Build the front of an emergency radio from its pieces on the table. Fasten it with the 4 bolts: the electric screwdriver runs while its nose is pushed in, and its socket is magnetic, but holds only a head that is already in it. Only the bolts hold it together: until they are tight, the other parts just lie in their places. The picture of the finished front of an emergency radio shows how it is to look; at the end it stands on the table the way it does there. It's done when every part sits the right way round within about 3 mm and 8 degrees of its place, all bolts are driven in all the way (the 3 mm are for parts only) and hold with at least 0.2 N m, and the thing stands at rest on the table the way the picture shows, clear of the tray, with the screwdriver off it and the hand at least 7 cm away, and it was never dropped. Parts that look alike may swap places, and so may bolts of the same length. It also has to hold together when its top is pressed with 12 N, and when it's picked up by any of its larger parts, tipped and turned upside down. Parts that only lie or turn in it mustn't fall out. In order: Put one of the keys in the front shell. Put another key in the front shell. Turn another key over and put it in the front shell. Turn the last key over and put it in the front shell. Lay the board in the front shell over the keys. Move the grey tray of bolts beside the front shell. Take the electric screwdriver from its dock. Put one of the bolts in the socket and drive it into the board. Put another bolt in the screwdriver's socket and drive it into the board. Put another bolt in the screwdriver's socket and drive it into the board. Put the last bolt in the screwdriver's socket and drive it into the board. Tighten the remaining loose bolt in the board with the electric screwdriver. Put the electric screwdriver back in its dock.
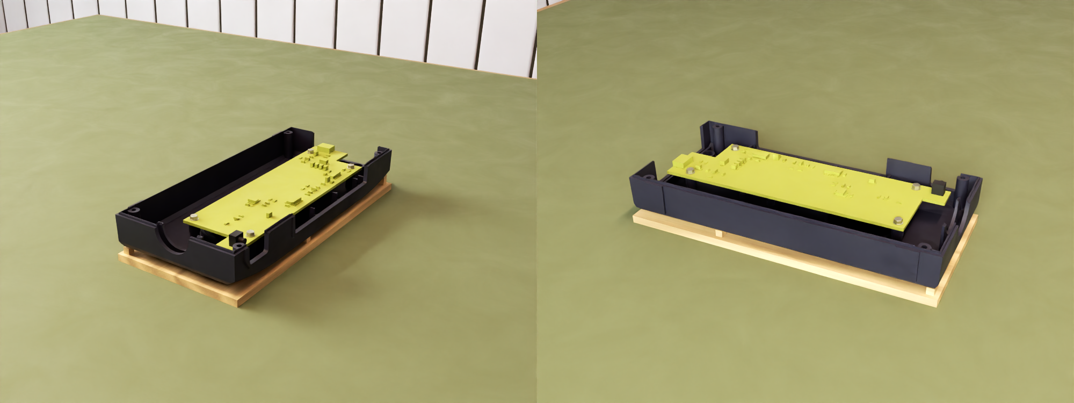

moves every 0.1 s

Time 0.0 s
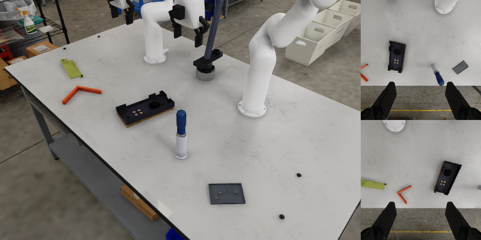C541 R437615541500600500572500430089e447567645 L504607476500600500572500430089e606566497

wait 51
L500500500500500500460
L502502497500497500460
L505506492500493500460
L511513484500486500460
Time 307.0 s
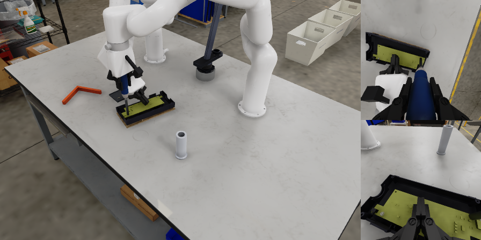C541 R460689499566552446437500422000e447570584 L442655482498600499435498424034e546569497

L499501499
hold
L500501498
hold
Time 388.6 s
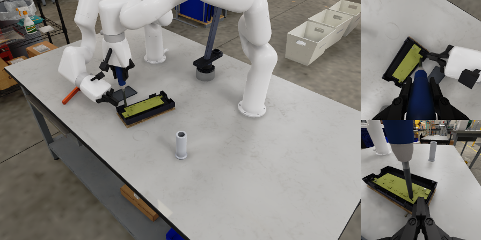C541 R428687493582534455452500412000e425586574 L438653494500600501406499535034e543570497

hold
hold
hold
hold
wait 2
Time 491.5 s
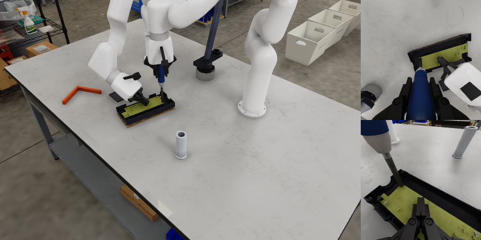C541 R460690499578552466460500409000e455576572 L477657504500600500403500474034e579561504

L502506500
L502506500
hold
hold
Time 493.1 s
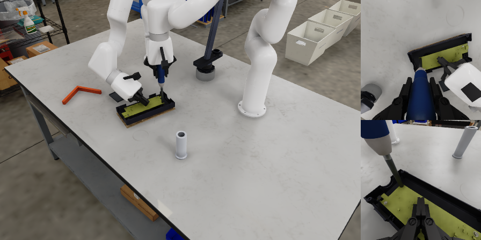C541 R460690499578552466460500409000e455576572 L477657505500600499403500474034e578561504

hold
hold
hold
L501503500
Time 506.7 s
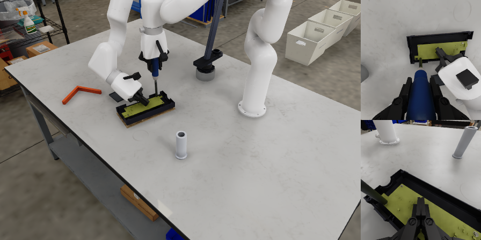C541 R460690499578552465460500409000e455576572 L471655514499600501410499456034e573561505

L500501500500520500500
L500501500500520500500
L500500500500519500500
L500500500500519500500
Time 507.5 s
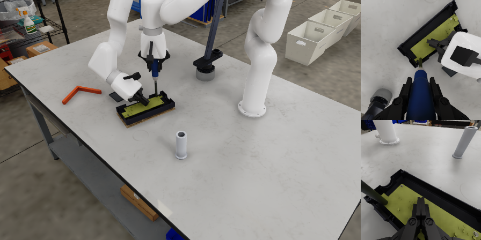C541 R460690499578552465460500409000e455576572 L470656514499600501401499511034e572561505

L499500500500519500500
L500501500500520500500
L501501500500519500500
L500501500500520500500
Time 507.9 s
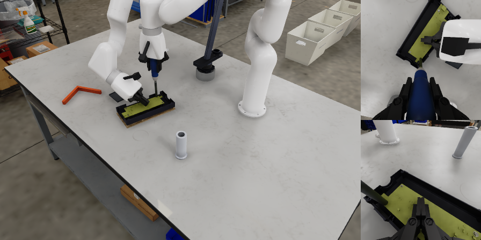C541 R460690499578552465460500409000e455576572 L470656514500600501408499539034e571561504

L501501500500513500500
L500501500500502500500
L501501500500496500500
L500500500500496500500
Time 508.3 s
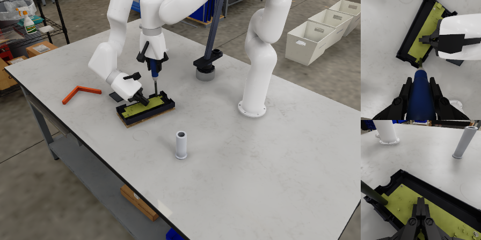C541 R460690499578552465460500409000e455576572 L470656514500600501410499543034e571561504

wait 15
L500501500
L501502500
L501504500
L502505500
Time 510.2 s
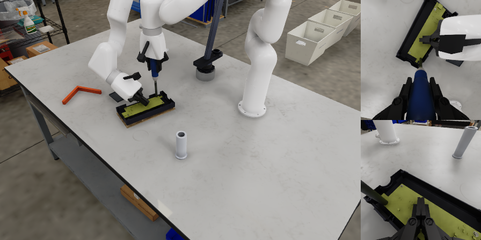C541 R460690499578552465460500409000e455576572 L470656514500600501409499542034e572561504

L501505500
L501505500
L501506500
hold
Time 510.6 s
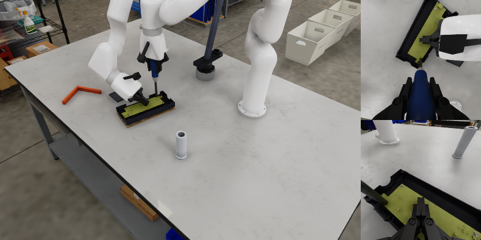C541 R460690499578552465460500409000e455576572 L470656514499600501409499542034e571561504

L502506500
hold
hold
hold
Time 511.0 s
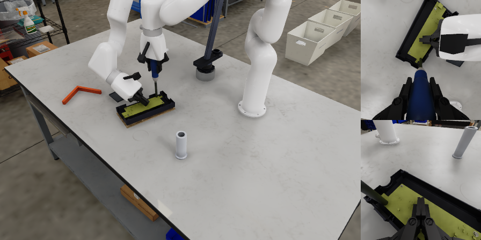C541 R460690499578552465460500409000e455576572 L470657514499600501409499542034e572561504

hold
hold
hold
hold
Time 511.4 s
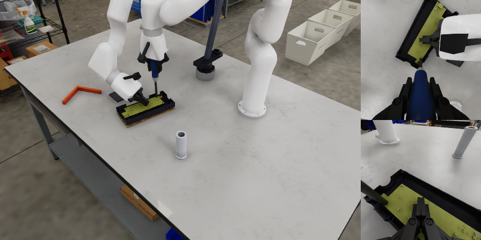C541 R460690499578552465460500409000e455576572 L471657514499600501409499542034e572561504

L501506500
hold
hold
hold
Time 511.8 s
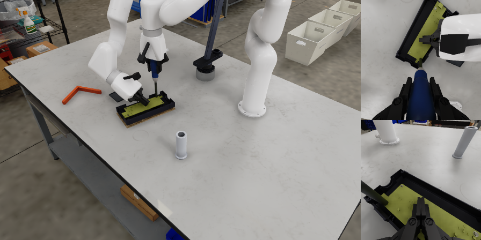C541 R460690499578552465460500409000e455576572 L470657514499600501409499542034e571561504

hold
hold
hold
hold
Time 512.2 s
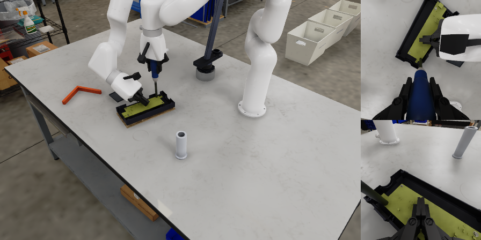C541 R460690499578552465460500409000e455576572 L470657514499600501409499542034e571561504

L501504500
L501501500
L500498500
L500499500
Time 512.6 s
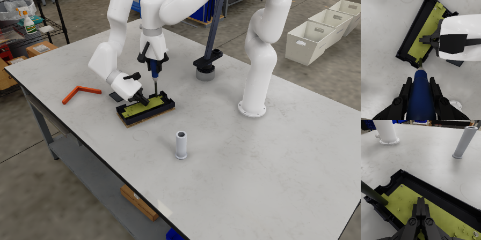C541 R460690499578552465460500409000e455576572 L470656514500600501409499542034e572561504

L500500500
L500499500
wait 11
L500497500
L500495500
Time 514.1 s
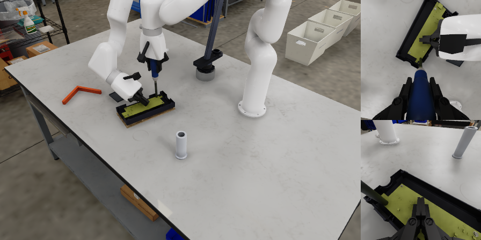C541 R460690499578552465460500409000e455576572 L470656514500600501409499542034e572561504

L499493500
L499492500
L500494500
L501495500
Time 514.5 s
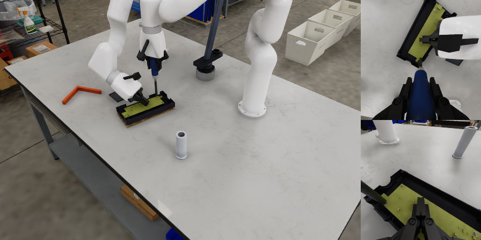C541 R460690499578552465460500409000e455576572 L470654514500600501409499542034e572561505

L499494500
L500496500
L500497500
hold
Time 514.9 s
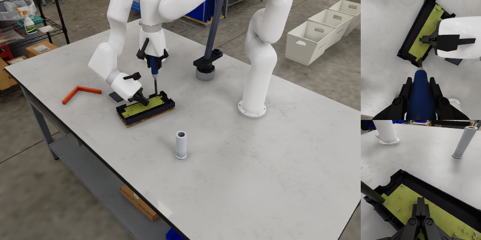C541 R460690499578552465460500409000e455576572 L470652514500600501409499542034e573561505

hold
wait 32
R500501501501500500514 L500498500
R498495502 L500492500
R494487503501500501534 L500483500
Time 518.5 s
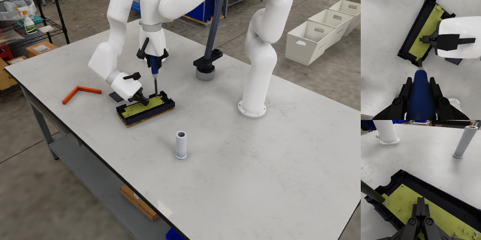C541 R460690499578552466460501408000e455576573 L470651514500600501409500542034e573561505

R486480504501500504500 L499473499500501500500
R478479507503500508500 L500468497500503500500
R468482510506500512500 L502462491500505500500
R460484512507500516500 L506462482500506500500
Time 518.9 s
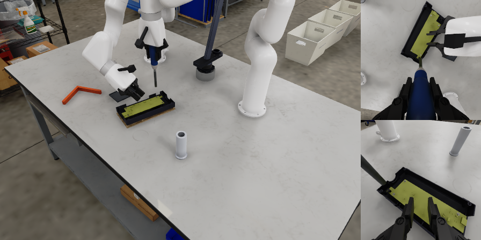C541 R451682502572561468459500409032e455570581 L471639513499600501411499546034e577561505

R454487514508500517500 L510472468500506500500
R452490515508499517500 L514486457500506499500e514500503
R450493516509500518500 L516495450500506499500
R450493516509500518500 L516497450500507500500
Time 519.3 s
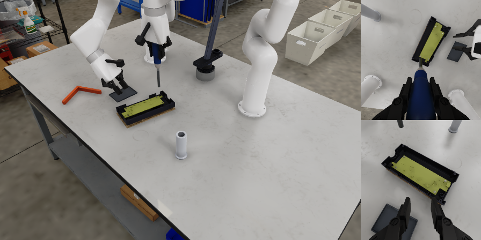C541 R431678508555580475459500409040e454567588 L476631497500600501416499554034e582561506

R451494515509500518500 L517498450500506500500
R450494515508499518500 L517499450500506500500
R452494516508499518500e503499501 L516499451500506500500
R450493516508500518500 L516499451500506500500
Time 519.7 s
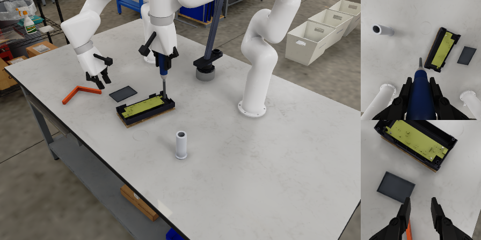C541 R411675514533593485459500409040e454566591 L483631477500600502421499561034e586561506

R451494516509500518500 L516498450500506500500
R451495516509500518500 L516498450499506500500
R456495514508500516500 L516499450499506500500
R463496512507500513500 L516500451500506500500
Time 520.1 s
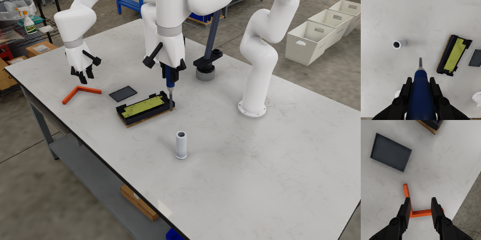C541 R391673520510599496459500409040e454566590 L490631456500600501427499568034e585561504

R474497508505499510500 L517499452500505500500
R484498505503500507500 L516498454500505500500
R492499502 L514500457499505500500
L511504467500504500500
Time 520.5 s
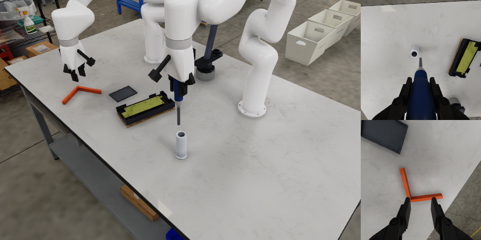C541 R383671523500600500459500409040e454567589 L497631437500600502432499573034e582561501

L506507481
R500500500 L503510492
L500508500
hold
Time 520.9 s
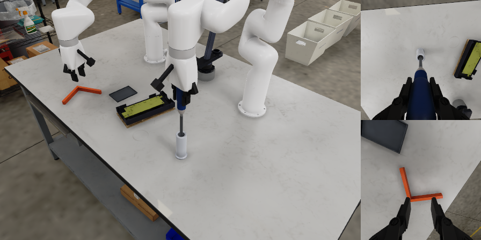C541 R383672523500600500459500409040e454567589 L499635432500600502434499575034e580561500

hold
hold
hold
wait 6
L500503500
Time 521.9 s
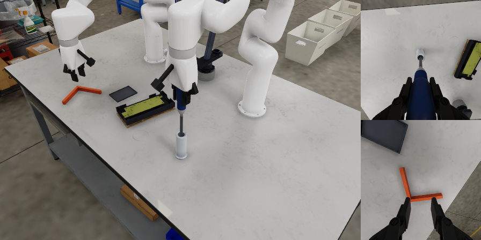C541 R383672523500600500459500409040e454567589 L499634432500600501433499575034e580561500

L499509500
L500516501
L500519501
L500521500
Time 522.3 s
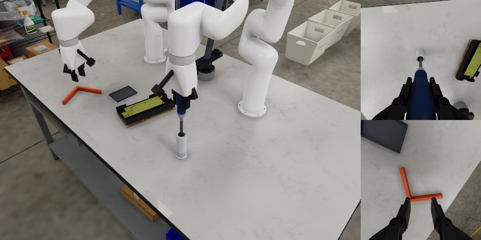C541 R383672523500600500459500409040e454567589 L499640432500600502433499575034e580561499

L500522500
L501523500
L500521500
L500518500
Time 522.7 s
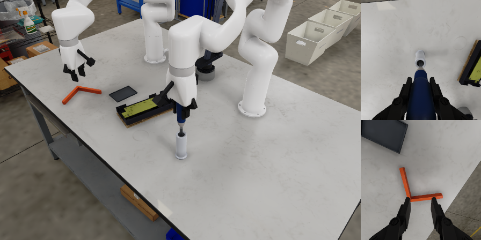C541 R383672523500600500459500409040e454567589 L499650432500600502433499575034e578561498

L500514500
L500512500
L500512500
L500512500
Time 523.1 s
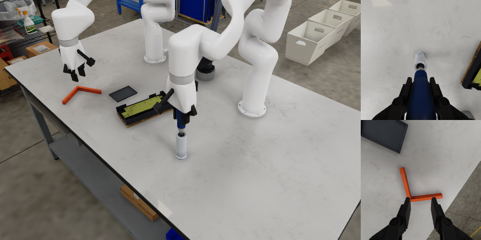C541 R383672523500600500459500409040e454567589 L499656432500600502433499575034e576561497

L500511500
L501511500
L500507500
L500506500
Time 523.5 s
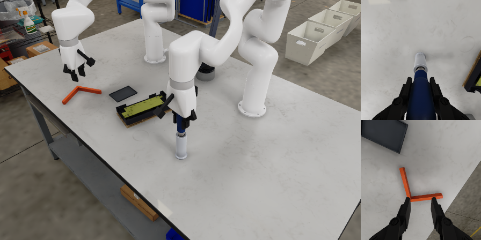C541 R383672523500600500459500409040e454567589 L499660432500600502433499575034e574561497

L500505500
L500504500
hold
hold
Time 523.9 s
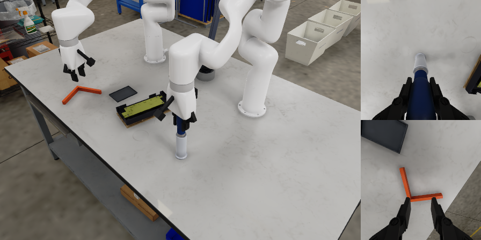C541 R383672523500600500459500409040e454567589 L499662432500600501433499575034e574561496

hold
L500500501500501499500
hold
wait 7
L501501500501500500516
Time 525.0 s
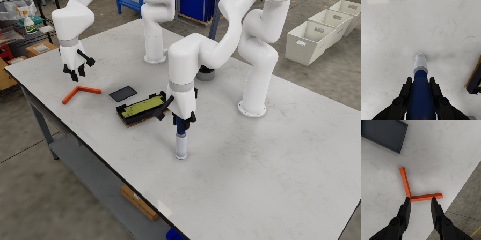C541 R383672523500600500459500409040e454567589 L499662432500600501434500575034e574561496

hold
hold
L500500500
hold
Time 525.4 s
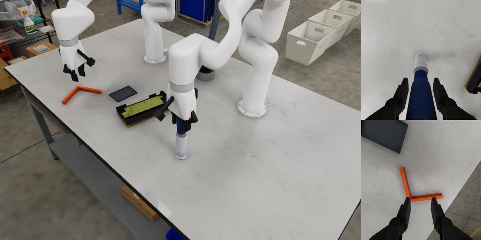C541 R383672523500600500459500409040e454567589 L499662432500600502434499575050e574561496

hold
hold
L500495500
L500487500
